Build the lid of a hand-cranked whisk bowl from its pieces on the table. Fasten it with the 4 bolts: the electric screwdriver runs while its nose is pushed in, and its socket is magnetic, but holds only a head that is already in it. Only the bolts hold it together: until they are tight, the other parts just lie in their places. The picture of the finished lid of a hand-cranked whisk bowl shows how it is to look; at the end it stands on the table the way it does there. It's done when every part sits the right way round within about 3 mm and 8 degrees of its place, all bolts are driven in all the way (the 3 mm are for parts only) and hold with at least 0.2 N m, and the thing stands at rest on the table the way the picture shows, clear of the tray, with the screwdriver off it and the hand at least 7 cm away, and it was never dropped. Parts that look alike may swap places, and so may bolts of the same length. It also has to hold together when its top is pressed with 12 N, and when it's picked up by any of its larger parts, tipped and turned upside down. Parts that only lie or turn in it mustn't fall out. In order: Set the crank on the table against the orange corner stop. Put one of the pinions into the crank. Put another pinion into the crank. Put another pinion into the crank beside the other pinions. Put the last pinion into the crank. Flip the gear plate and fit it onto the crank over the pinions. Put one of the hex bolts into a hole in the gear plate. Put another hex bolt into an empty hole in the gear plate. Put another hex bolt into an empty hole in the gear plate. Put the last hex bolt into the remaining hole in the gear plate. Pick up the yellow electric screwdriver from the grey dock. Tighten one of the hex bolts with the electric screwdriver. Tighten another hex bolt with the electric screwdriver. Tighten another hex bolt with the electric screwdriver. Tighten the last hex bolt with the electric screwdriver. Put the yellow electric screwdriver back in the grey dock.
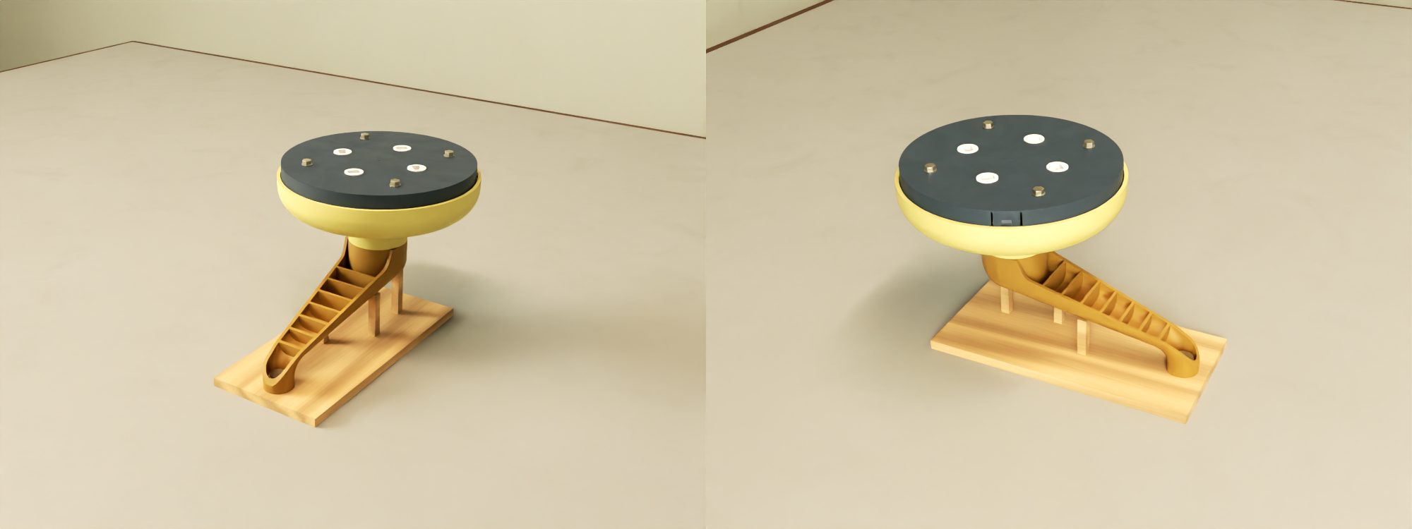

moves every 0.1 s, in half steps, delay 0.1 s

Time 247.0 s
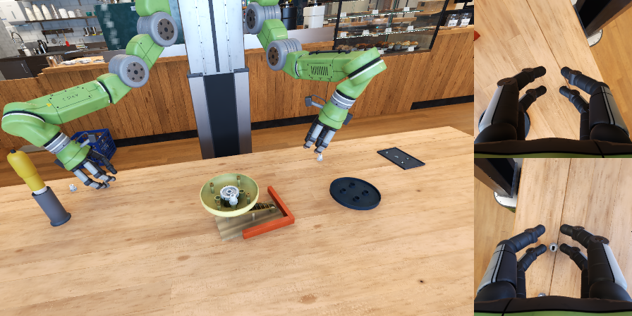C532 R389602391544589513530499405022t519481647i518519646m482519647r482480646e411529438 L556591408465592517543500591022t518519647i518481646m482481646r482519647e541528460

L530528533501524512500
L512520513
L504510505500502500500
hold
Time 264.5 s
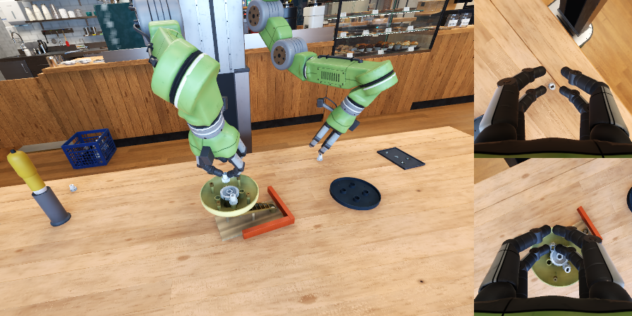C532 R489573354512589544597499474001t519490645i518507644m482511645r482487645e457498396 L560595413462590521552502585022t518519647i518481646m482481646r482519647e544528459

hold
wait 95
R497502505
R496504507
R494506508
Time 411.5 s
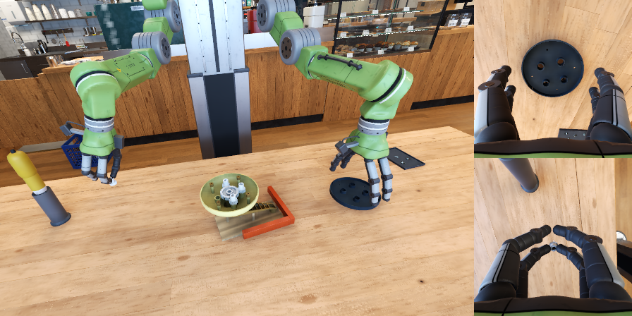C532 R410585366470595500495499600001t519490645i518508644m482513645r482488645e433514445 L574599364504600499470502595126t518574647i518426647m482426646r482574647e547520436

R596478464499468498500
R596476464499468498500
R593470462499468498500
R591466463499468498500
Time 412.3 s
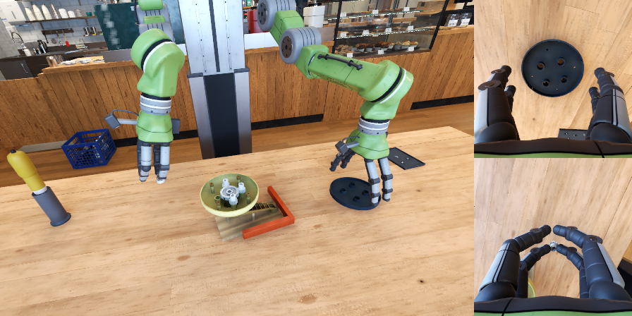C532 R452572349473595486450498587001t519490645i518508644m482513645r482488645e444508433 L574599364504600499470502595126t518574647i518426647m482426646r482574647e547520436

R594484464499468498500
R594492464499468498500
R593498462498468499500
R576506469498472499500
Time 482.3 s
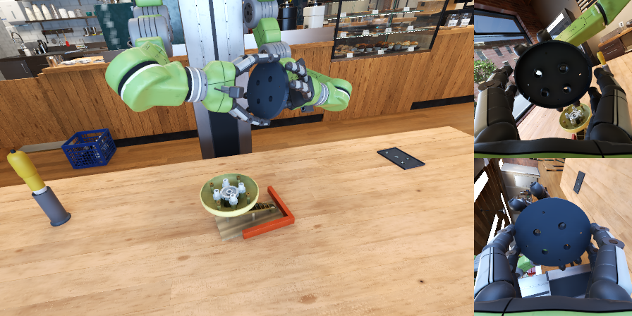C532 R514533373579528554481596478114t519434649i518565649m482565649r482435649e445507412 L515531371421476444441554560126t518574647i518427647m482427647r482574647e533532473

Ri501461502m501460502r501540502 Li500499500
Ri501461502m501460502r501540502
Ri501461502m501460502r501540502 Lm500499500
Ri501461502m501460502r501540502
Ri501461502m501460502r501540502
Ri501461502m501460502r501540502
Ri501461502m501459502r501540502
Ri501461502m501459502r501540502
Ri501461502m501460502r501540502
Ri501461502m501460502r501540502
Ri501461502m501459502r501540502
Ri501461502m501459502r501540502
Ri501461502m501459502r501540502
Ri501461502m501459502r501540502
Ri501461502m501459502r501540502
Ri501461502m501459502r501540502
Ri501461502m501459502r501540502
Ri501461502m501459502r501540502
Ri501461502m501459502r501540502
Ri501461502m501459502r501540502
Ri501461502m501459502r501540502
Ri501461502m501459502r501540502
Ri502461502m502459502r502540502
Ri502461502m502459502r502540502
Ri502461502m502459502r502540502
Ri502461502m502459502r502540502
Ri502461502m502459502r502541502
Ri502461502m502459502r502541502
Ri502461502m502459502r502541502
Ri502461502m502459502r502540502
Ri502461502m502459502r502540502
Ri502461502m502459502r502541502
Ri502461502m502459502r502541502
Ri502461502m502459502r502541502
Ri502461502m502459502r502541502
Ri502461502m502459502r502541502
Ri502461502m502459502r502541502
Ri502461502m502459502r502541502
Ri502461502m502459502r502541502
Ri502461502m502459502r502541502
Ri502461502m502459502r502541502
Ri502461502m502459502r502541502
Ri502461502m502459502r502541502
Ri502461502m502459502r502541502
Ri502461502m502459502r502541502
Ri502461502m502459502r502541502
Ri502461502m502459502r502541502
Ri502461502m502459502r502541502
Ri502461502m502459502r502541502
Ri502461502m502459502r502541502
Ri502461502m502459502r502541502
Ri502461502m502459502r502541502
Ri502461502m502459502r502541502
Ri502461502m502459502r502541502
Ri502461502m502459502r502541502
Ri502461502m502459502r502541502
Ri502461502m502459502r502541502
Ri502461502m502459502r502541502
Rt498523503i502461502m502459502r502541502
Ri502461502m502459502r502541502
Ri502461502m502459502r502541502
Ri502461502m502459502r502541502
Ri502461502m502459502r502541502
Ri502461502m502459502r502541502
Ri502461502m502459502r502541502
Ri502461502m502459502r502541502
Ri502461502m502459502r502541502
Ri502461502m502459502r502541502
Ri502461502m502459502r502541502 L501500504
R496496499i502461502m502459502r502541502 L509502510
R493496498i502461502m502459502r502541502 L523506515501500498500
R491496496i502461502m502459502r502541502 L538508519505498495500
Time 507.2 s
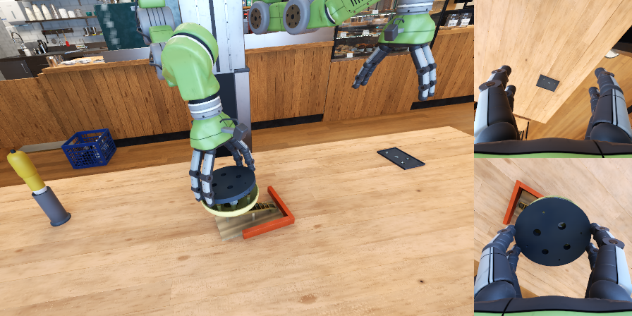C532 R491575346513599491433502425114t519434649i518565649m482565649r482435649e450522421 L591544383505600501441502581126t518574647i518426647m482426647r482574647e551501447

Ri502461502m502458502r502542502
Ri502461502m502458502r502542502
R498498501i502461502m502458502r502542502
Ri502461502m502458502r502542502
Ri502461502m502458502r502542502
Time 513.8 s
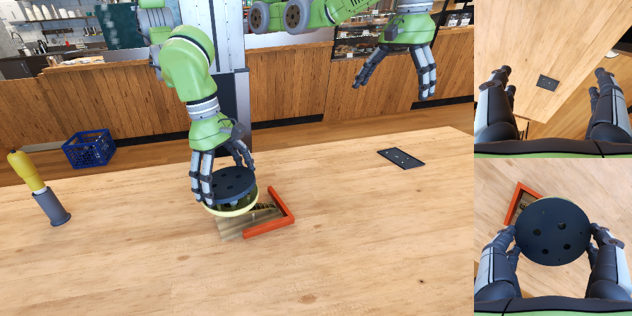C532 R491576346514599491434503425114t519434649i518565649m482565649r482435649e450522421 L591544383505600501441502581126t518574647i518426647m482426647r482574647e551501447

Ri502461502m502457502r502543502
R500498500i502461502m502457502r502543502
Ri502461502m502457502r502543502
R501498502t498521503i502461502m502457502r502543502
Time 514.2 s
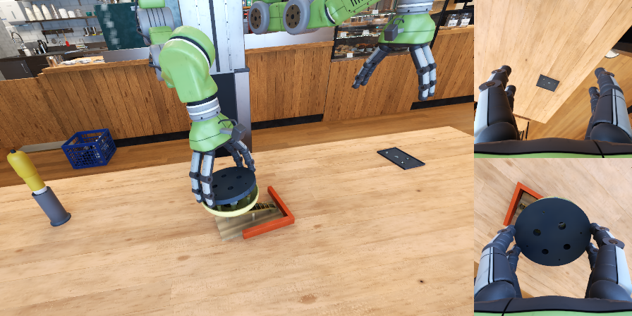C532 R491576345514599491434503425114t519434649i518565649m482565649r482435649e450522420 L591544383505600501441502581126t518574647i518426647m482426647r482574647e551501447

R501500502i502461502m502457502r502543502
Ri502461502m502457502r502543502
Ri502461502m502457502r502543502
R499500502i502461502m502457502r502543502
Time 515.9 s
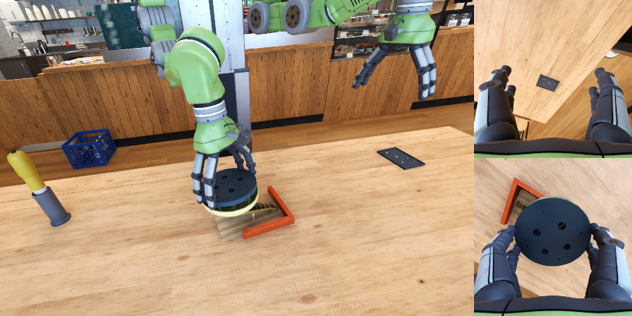C532 R491577345508599493434500425114t519434649i518565649m482565649r482435649e453520418 L591544383505600501441502581126t518574647i518426647m482426647r482574647e551501447

Ri502461502m502457502r502543502
Ri502461502m502457502r502543502
Ri502461502m502457502r502543502
Ri502461502m502457502r502543502
Ri502461502m502457502r502543502
Ri502461502m502457502r502543502
Ri502461502m502457502r502543502
Ri502461502m502457502r502543502
Ri502461502m502457502r502543502
Ri502461502m502457502r502543502
Ri502461502m502457502r502543502
Ri502461502m502457502r502543502
Ri502461502m502457502r502543502
Ri502461502m502457502r502543502
Ri502461502m502457502r502543502
Ri502461502m502457502r502543502
Ri502461502m502457502r502543502
Ri502461502m502457502r502543502
Ri502461502m502457502r502543502
Ri502461502m502457502r502543502
Ri502461502m502457502r502543502
Ri502461502m502457502r502543502
Ri502461502m502457502r502543502
Ri502461502m502457502r502543502
Ri502461502m502457502r502543502
Ri502461502m502457502r502543502
Ri502461502m502457502r502543502
Ri502461502m502457502r502543502
Ri502461502m502457502r502543502
Ri502461502m502457502r502543502
Ri502461502m502457502r502543502
Ri502461502m502457502r502543502
Ri502461502m502457502r502543502
Ri502461502m502457502r502543502
Ri502461502m502457502r502543502
Ri502461502m502457502r502543502
Ri502461502m502457502r502543502
Ri502461502m502457502r502543502
Ri502461502m502457502r502543502
Ri502461502m502457502r502543502
Ri502461502m502457502r502543502
Ri502461502m502457502r502543502
Ri502461502m502457502r502543502
Ri502461502m502457502r502543502
Ri502461502m502457502r502544502
Ri502461502m502457502r502544502
Ri502461502m502457502r502544502
Ri502461502m502457502r502543502
Ri502461502m502457502r502543502
Ri502461502m502457502r502544502
Ri502461502m502457502r502544502
Ri502461502m502457502r502544502
Ri502461502m502457502r502544502
Ri502461502m502457502r502544502
Ri502461502m502457502r502544502
Ri502461502m502457502r502544502
Ri502461502m502457502r502544502
Ri502461502m502457502r502544502
Ri502461502m502457502r502544502
Ri502461502m502457502r502544502
Ri502461502m502457502r502544502
Ri502461502m502457502r502544502
Ri502461502m502457502r502544502
Ri502461502m502457502r502544502
Ri502461502m502457502r502544502
Ri502461502m502457502r502544502
R499498502499500502500i502461502m502457502r502544502
R501500504494500510500i502461503m502457502r502544502
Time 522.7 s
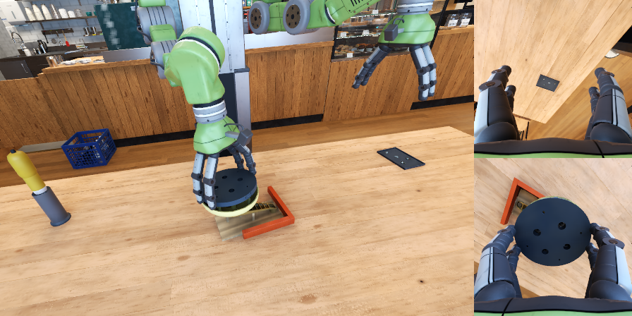C532 R491577345508599493434500425114t519434649i518565649m482565649r482435649e453520418 L591544383505600501441502581126t518574647i518426647m482426647r482574647e551501447

R503502503491500513500i502461503m502457502r502544502
R503500503494500508500i502461502m502457502r502544502
Ri502461502m502457502r502544502
Ri502461502m502457502r502544502
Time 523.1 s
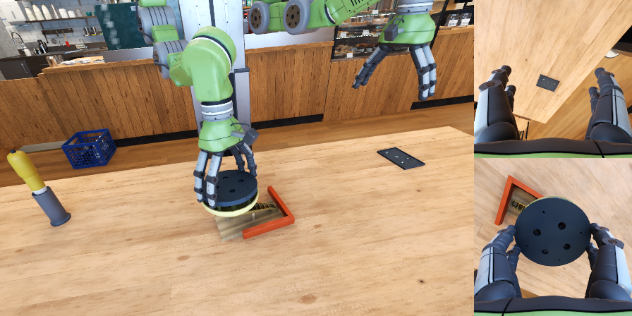C532 R491577345501599489434493425114t519434649i518564649m482565649r482435649e454521420 L591544383505600501441502581126t518574647i518426647m482426647r482574647e551501447

Ri502461502m502457502r502544502
Ri502461502m502457502r502544502
Ri502461502m502457502r502544502
Ri502461502m502457502r502544502
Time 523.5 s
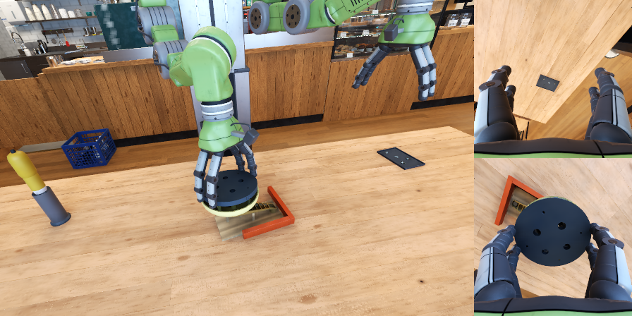C532 R491577345501599489434493425114t519434649i518564649m482565649r482435649e454521420 L591544383505600501441502581126t518574647i518426647m482426647r482574647e551501447

Ri502461502m502457502r502544502
Ri502461502m502457502r502544502
Ri502461502m502457502r502544502
Ri502462502m502457502r502544502
Ri502462502m502457502r502544502
Ri502462502m502457502r502544502
Ri502462502m502457502r502544502
Ri502462502m502457502r502544502
Ri502462502m502457502r502544502
Rt499520503i502462502m502457502r502544502
Ri502462502m502457502r502544502
Ri502462502m502457502r502544502
Ri502462502m502457502r502544502
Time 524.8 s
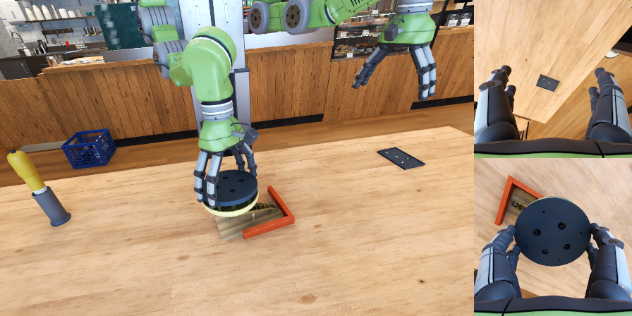C532 R491577345501599489434493425114t519434649i518564649m482565649r482435649e454521420 L591544383505600501441502581126t518574647i518426647m482426647r482574647e551501447

Ri502462502m502457502r502544502
Ri502462502m502457502r502544502
Ri502462502m502457502r502544502
Ri502462502m502457502r502544502
Ri502462502m502457502r502544502
Ri502462502m502457502r502544502
Ri502462502m502457502r502544502
Ri502462502m502457502r502544502
Ri502462502m502457502r502544502
Ri502462502m502457502r502544502
Ri502462502m502457502r502544502
Ri502462502m502457502r502544502
Ri502462502m502457502r502544502
Ri502462502m502457502r502544502
Ri502462502m502457502r502544502
Ri502462502m502457502r502544502
Ri502462502m502457502r502544502
Ri502462502m502457502r502544502
Ri502462502m502457502r502544502
Ri502462502m502457502r502544502
Ri502462502m502457502r502544502
Ri502462502m502457502r502544502
Ri502462502m502457502r502544502
Ri502462502m502457502r502544502
Ri502462502m502457502r502544502
Ri502462503m502457502r502544502
Ri502462503m502457502r502544502
Ri502462502m502457502r502544502
Ri502462502m502457502r502544502
Ri502462502m502457502r502544502
Ri502462502m502457502r502544502
Ri502462502m502457502r502544502
Ri502462502m502457502r502544502
Ri502462503m502457502r502544502
Ri502462503m502457502r502544502
Ri502462502m502456502r502544502
Ri502462502m502456502r502544502
Ri502462502m502456502r502544502
Ri502462503m502457502r502545502
Ri502462503m502457502r502545502
Ri502462503m502457502r502545502
Ri502462502m502457502r502545502
Ri502462502m502457502r502545502
Ri502462502m502457502r502545502
Ri502462502m502457502r502545502
Ri502462502m502457502r502545502
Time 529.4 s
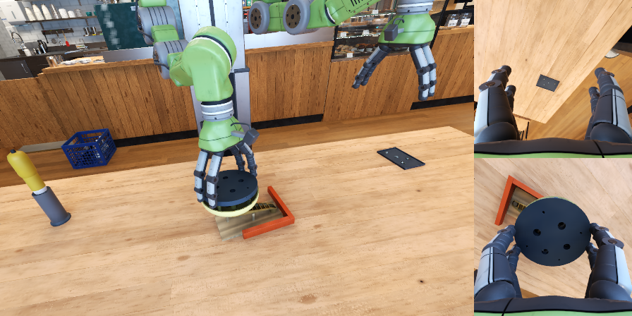C532 R491577345501599489434493425114t519434649i518564649m482565650r482434649e454521420 L591544383505600501441502581126t518574647i518426647m482426647r482574647e551501447

Ri502463502m502457502r502545502
Ri502463502m502457502r502545502
Ri502463502m502457502r502545502
Ri502463502m502457502r502545502
Ri502463502m502457502r502545502
Ri502463502m502457502r502545502
Ri502463502m502457502r502545502
R497498503i502463502m502457502r502545502
R497496503i502463502m502457502r502545502
Ri502463503m502457502r502545502
Ri502463503m502457502r502545502
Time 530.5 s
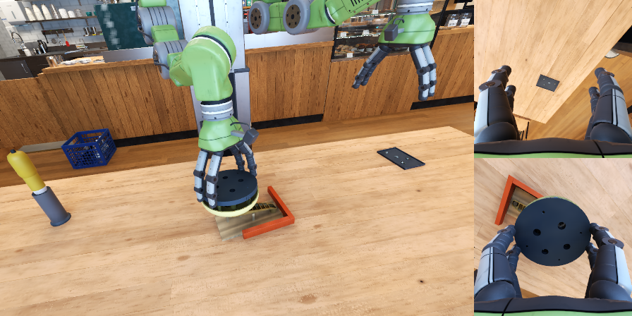C532 R491577345501599489434493425114t519434649i518564650m482565650r482435649e454521420 L591544383505600501441502581126t518574647i518426647m482426647r482574647e551501447

Ri502463502m502457502r502545502
Ri502463502m502457502r502545502
Ri502463502m502457502r502545502
Ri502463502m502457502r502545502
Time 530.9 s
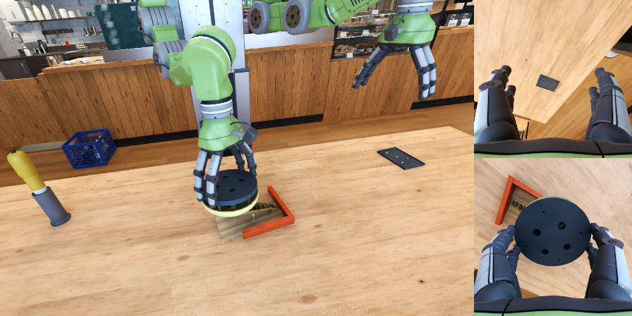C532 R491577345501599489434493425114t519434649i518564650m482565650r482435649e454521420 L591544383505600501441502581126t518574647i518426647m482426647r482574647e551501447

Ri502463502m502457502r502545502
Ri502463503m502457502r502545502
Ri502463503m502457502r502545502
Ri502463502m502457502r502545502
Ri502463502m502457502r502545502
Ri502463502m502457502r502545502
Ri502463502m502457502r502545502
Ri502463503m502457502r502545502
Ri502463503m502457502r502545502
Ri502463502m502457502r502545502
Ri502463502m502456502r502545502
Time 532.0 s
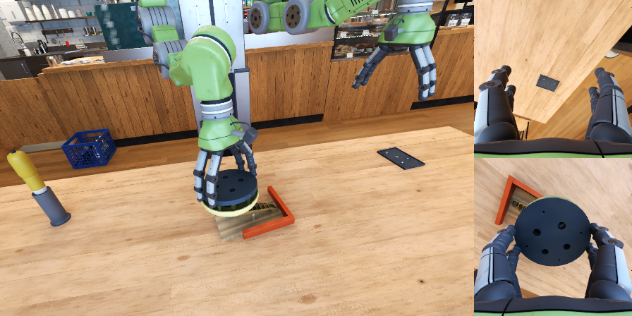C532 R491577345501599489434493425114t519434649i518564650m482565650r482434649e454521420 L591544383505600501441502581126t518574647i518426647m482426647r482574647e551501447

Ri502463502m502456502r502545502
Ri502463502m502457502r502545502
Ri502464502m502457502r502545502
Ri502464502m502457502r502545502
Ri502464503m502457502r502545502
Ri502464503m502457502r502545502
Ri502464503m502457502r502545502
Ri502464502m502456502r502545502
Ri502464502m502456502r502545502
Ri502464502m502456502r502545502
Ri502464503m502457502r502545502
Ri502464503m502457502r502545502
Ri502464503m502457502r502545502
Ri502464502m502456502r502545502
Ri502464502m502456502r502545502
Ri502464503m502456502r502545502
Ri502464503m502456502r502546502
Ri502464503m502456502r502546502
Ri502464502m502456502r502546502
Ri502464502m502456502r502546502
Ri502464503m502456502r502546502
Ri502464503m502456502r502546502
Ri502464503m502457502r502546502
Ri502464503m502456502r502546502
Ri502464503m502456502r502546502
Ri502464502m502456502r502546502
Ri502464502m502456502r502546502
Ri502464503m502456502r502546502
Ri502464503m502456502r502546502
Ri502464503m502456502r502546502
Ri502464502m502456501r502546501
Ri502464502m502456501r502546501
Ri502464503m502456502r502546502
Rt498521503i502465503m502457502r502546502
Ri502465503m502457502r502546502
Ri502465502m502456501r502546501
Ri502465503m502456502r502546502
Ri502465503m502456502r502546502
Ri502465503m502456502r502546502
Ri502465502m502456501r502546501
Ri502465502m502456501r502546501
Ri502465503m502456502r502546502
Ri502465503m502456502r502546502
Ri502465503m502456502r502546502
Ri502465502m502456501r502546501
Ri502465502m502456501r502546501
Ri502465503m502456502r502546502
Ri502465503m502456502r502546502
Ri502465503m502456502r502546502
Ri502465502m502456501r502546501
Ri502465502m502456501r502546501
Ri502465503m502456502r502546502
Ri502465503m502456502r502546502
Ri502465503m502456502r502546502
Ri502465502m502456501r502546501
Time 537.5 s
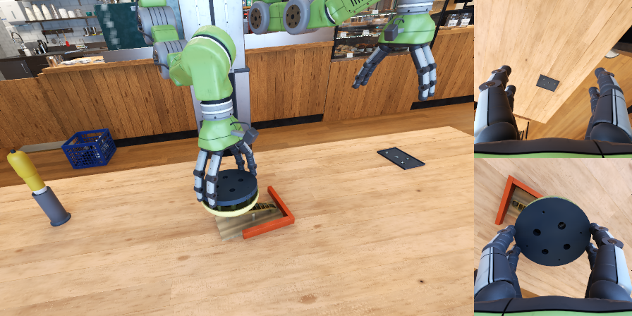C532 R491577345501599489434493425114t518434649i518564650m482565650r482435649e454521420 L591544383505600501441502581126t518574647i518426647m482426647r482574647e551501447

Ri502465502m502456501r502546501
R498500501i502465503m502456502r502546502
R499502498507500502500i502465503m502456502r502546502
R499502496511500503500i502465503m502456502r502546502
Ri502465502m502456501r502546501
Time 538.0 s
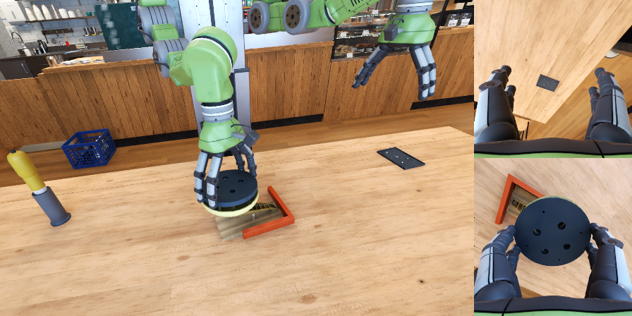C532 R491577345500600493434495425114t518434649i518564650m482565650r482434649e455519417 L591544383505600501441502581126t518574647i518426647m482426647r482574647e551501447

R497500503i502465502m502456501r502546501
Ri502465503m502456502r502546502
Ri502466503m502456502r502546502
Ri502466503m502456502r502546502
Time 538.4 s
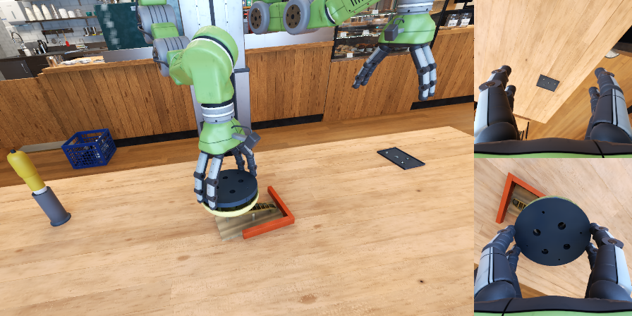C532 R491577345500600494434495425114t518434649i518564650m482565650r482434649e455519417 L591544383505600501441502581126t518574647i518426647m482426647r482574647e551501447

Ri502466503m502456502r502546502
Ri502466503m502456502r502546502
Ri502466503m502456502r502546502
Ri502466503m502456502r502546502
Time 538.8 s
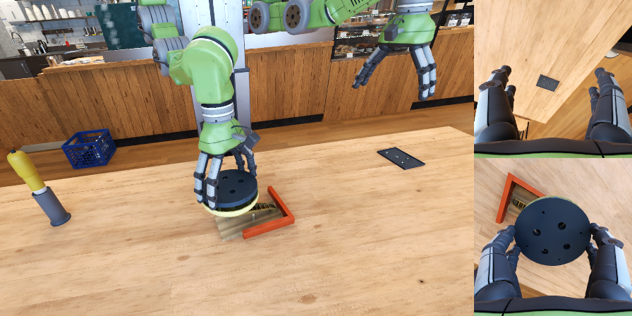C532 R491577345500600494434495425114t518434649i518564650m482565650r482434649e455519417 L591544383505600501441502581126t518574647i518426647m482426647r482574647e551501447

Ri502466503m502456502r502546502
Ri502466503m502456502r502547502
Ri502466503m502456502r502547502
Rt499521503i502466502m502456501r502546501
Ri502466502m502456501r502546501
Ri502466502m502456501r502546501
Ri502466503m502456502r502546502
Ri502466503m502456502r502546502
Ri502466503m502456502r502546502
Ri502466502m502456501r502546501
Ri502466502m502456501r502546501
Ri502466503m502456502r502546502
Ri502466503m502456502r502546502
Ri502466503m502456502r502546502
Ri502466503m502456502r502546502
Ri502466503m502456502r502546502
Ri502466502m502456501r502546501
Ri502466502m502456501r502546501
Ri502466503m502456502r502546502
Ri502466503m502456502r502546502
Ri502466503m502456502r502546502
Ri502466503m502456502r502546502
Ri502466503m502456502r502546502
Ri502466502m502456501r502546501
Ri502466502m502456501r502546501
Ri502466503m502456502r502546502
Ri502466503m502456502r502546502
Ri502466503m502456502r502546502
Ri502466503m502456502r502546502
Ri502466503m502456502r502546502
Ri502466503m502456502r502546502
Ri502466502m502456501r502546501
Ri502466502m502456501r502546501
Ri502466503m502456502r502546502
Ri502466503m502456502r502546502
Ri502466503m502456502r502546502
Ri502466503m502456502r502546502
Ri502466503m502456502r502546502
Ri502466503m502456502r502546502
Ri502466503m502456502r502546502
Ri502466503m502456502r502546502
Ri502466503m502456502r502546502
Ri502466502m502456501r502546501
Ri502466502m502456501r502546501
Ri502466503m502456502r502546502
Ri502466503m502456502r502546502
Ri502466503m502456502r502546502
Ri502466503m502456502r502546502
Ri502466503m502456502r502545502
Ri502466503m502456502r502545502
Ri502466503m502456502r502545502
Ri502466503m502456502r502545502
Ri502466503m502456502r502545502
Ri502466503m502456502r502545502
Ri502466503m502456502r502545502
R499498502502500501500i502466503m502456502r502545502
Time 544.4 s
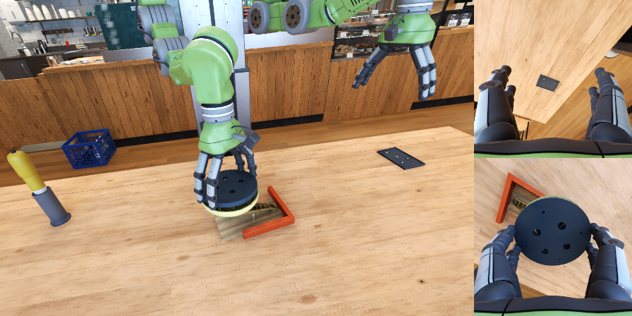C532 R491578345500600494434495425114t519434649i518564649m482565650r482435649e455519417 L591544383505600501441502581126t518574647i518426647m482426647r482574647e551501447

R498500501505500503500i502466503m502456502r502545502
Ri502466503m502456502r502545502
Ri502466503m502456502r502545502
Ri502466503m502456502r502545502
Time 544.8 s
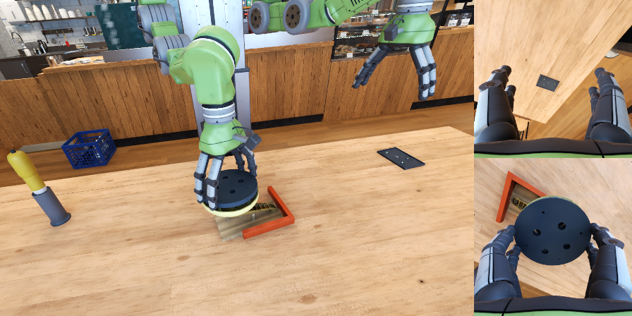C532 R491577345499600496434496425114t519434649i518564649m482565650r482435649e456517415 L591544383505600501441502581126t518574647i518426647m482426647r482574647e551501447

Ri502466503m502456502r502545502
Ri502466503m502456502r502545502
Ri502466503m502456502r502545502
Ri502466503m502456502r502545502
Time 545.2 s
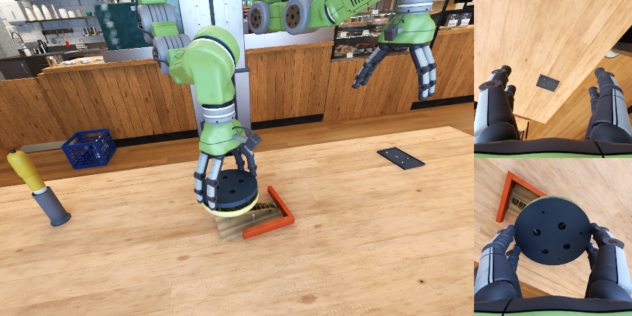C532 R491577345499600496434496425114t519434649i518564649m482565650r482435649e456517415 L591544383505600501441502581126t518574647i518426647m482426647r482574647e551501447

Ri502466503m502456502r502545502
Ri502466503m502456502r502545502
Ri502466503m502456502r502545502
Ri502466503m502456502r502545502
Ri502466503m502456502r502545502
Ri502466503m502456502r502545502
Ri502466503m502456502r502545502
Ri502466503m502456502r502545502
Ri502466503m502456502r502545502
Ri502466503m502456502r502545502
Ri502466503m502456502r502545502
Ri502466503m502456502r502545502
Ri502466503m502456502r502545502
Ri502466503m502456502r502545502
Ri502466503m502456502r502545502
Ri502466503m502456502r502545502
Ri502466503m502456502r502545502
Ri502466503m502456502r502545502
Ri502466503m502456502r502545502
Ri502466503m502456502r502545502
Ri502466503m502456502r502545502
Ri502466503m502456502r502545502
Ri502466503m502456502r502545502
Ri502466503m502456502r502545502
Ri502466503m502456502r502545502
Ri502466503m502456502r502545502
Ri502466503m502456502r502545502
Ri502466503m502456502r502545502
Ri502466503m502456502r502545502
Ri502466503m502456502r502545502
Ri502466503m502456502r502545502
Ri502466503m502456502r502545502
Ri502466503m502456502r502545502
Ri502466503m502456502r502545502
Ri502466503m502456502r502545502
Ri502466503m502456502r502545502
Ri502466503m502456502r502545502
Ri502466503m502456502r502545502
Ri502466503m502456502r502545502
Ri502466503m502456502r502545502
Ri502466503m502456502r502545502
Ri502466503m502456502r502545502
Ri502466503m502456502r502545502
Ri502466503m502456502r502545502
Ri502466503m502456502r502545502
Ri502466503m502456502r502545502
Ri502466503m502456502r502545502
Ri502466503m502456502r502545502
Ri502466503m502456502r502545502
Ri502466503m502456502r502545502
Ri502466503m502456502r502545502
Ri502466503m502456502r502544502
Ri502466503m502456502r502544502
Ri502466503m502456502r502544502
Ri502466503m502456502r502545502
Ri502466503m502456502r502544502
R499498502496500501500i502466503m502456502r502544502
R497494505490500501500i502466503m502456502r502544502
Ri502466502m502456501r502544501
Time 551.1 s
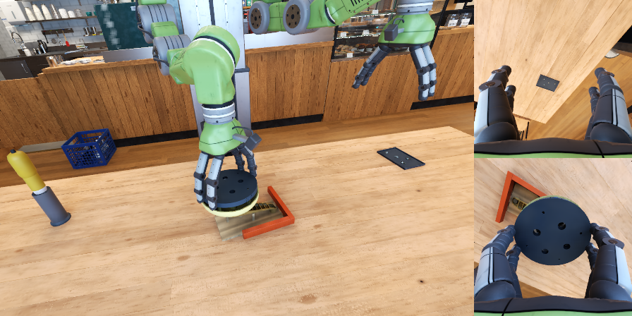C532 R491577345498600495434495425114t519434649i518564649m482565650r482435649e456518416 L591544383505600501441502581126t518574647i518426647m482426647r482574647e551501447

R499496502i502466503m502456502r502544502
Ri502466503m502456502r502544502
Ri502466503m502455502r502544502
Ri502466503m502455502r502544502
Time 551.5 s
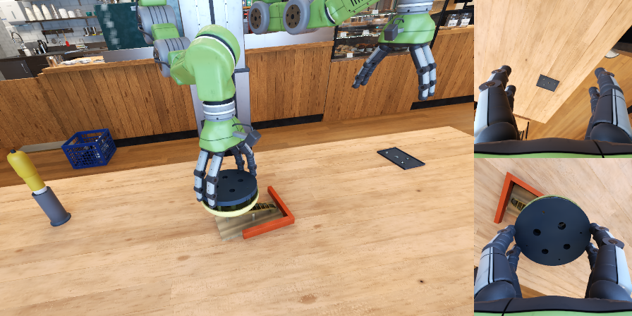C532 R491577345498600492434493425114t519434649i518564649m482565650r482435649e456519418 L591544383505600501441502581126t518574647i518426647m482426647r482574647e551501447

Ri502466503m502455502r502544502
Ri502466502m502456501r502544501
Ri502466502m502456501r502544501
Ri502466502m502456501r502544501
Ri502466503m502456501r502544502
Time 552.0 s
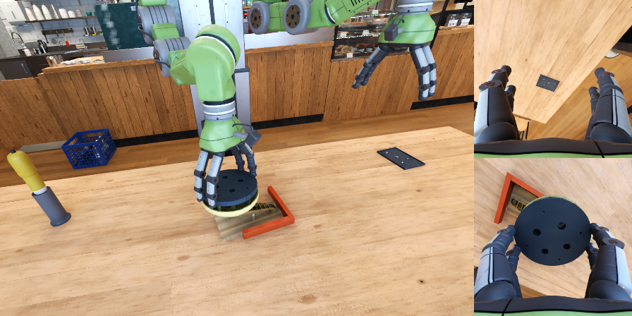C532 R491577345498600492434493425114t519434649i518564649m482564650r482435649e456519418 L591544383505600501441502581126t518574647i518426647m482426647r482574647e551501447

Ri502466503m502456502r502544502
Ri502466503m502456502r502544502
Ri502466502m502456501r502544501
Ri502466502m502456501r502544501
Ri502466503m502456501r502544502
Ri502466503m502456502r502544502
Ri502466503m502456502r502544502
Ri502466502m502456501r502544501
Ri502466502m502456501r502544501
Ri502466503m502456502r502544502
Rt498522503i502466503m502456502r502544502
Ri502466503m502456501r502544502
Ri502466503m502456501r502544502
Ri502466503m502455502r502544502
Ri502466503m502455502r502544502
Ri502466503m502455502r502544502
Ri502466503m502455501r502544502
Ri502466503m502455501r502544502
Ri502466503m502455501r502544502
Ri502466503m502455501r502544502
Ri502466503m502455501r502544502
Ri502466503m502455501r502544502
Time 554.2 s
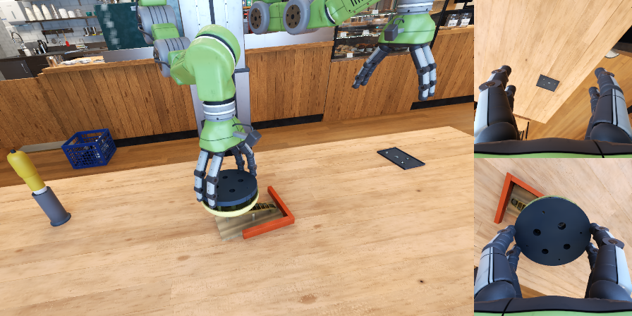C532 R491577345498600492434493425114t519434649i518564649m482565650r482435649e456519418 L591544383505600501441502581126t518574647i518426647m482426647r482574647e551501447

Ri502466503m502455501r502544502
Ri502466503m502455501r502544502
Ri502466503m502455501r502544502
Ri502466503m502455501r502544502
Ri502466503m502455501r502544502
Ri502466503m502455501r502544502
Ri502466503m502455501r502544502
Rt499522503i502466503m502455501r502544502
Ri502466503m502455501r502544502
Ri502466503m502455501r502544502
Ri502466503m502455502r502544502
Ri502466503m502455502r502544502
Ri502466503m502455501r502544502
Ri502466503m502455501r502544502
Ri502466503m502455501r502544502
Ri502466503m502455501r502544502
Ri502466503m502455501r502544502
Ri502466503m502455501r502544502
Ri502466503m502455501r502544502
Ri502466503m502455501r502544502
Ri502466503m502455501r502544502
Ri502466503m502455501r502544502
Ri502466503m502455501r502544502
Ri502466503m502455501r502544502
Ri502466503m502455501r502544502
Ri502466503m502455501r502544502
Ri502466503m502455501r502544502
Ri502466503m502455501r502544502
Ri502466503m502455501r502544502
Ri502466503m502455501r502544502
Ri502466503m502455501r502544502
Ri502466503m502455501r502544502
Ri502466503m502455501r502544502
Ri502466503m502455501r502544502
Ri502466503m502455501r502544502
Ri502466503m502455501r502544502
Ri502466503m502455501r502544502
Ri502466503m502455501r502544502
Ri502466503m502455501r502544502
R500500500504500499500i502466503m502455501r502544502
R499502498508502498500i502466503m502455501r502544502
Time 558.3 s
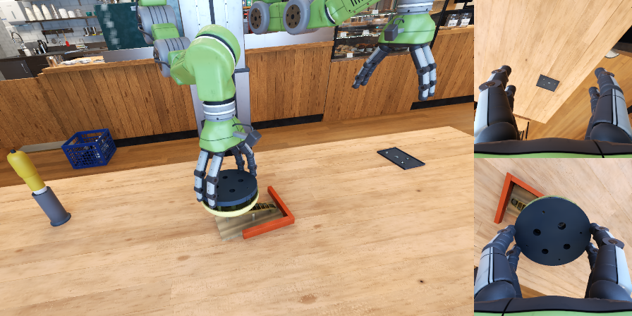C532 R491577345498600492434493425114t519434649i518564649m482565650r482435649e456519418 L591544383505600501441502581126t518574647i518426647m482426647r482574647e551501447

R499502498506502498500i502466503m502455501r502544502
R498500501i502466503m502455502r502544502
R497498503i502466503m502455502r502544502
R497498503500500500500i502466503m502455501r502544502
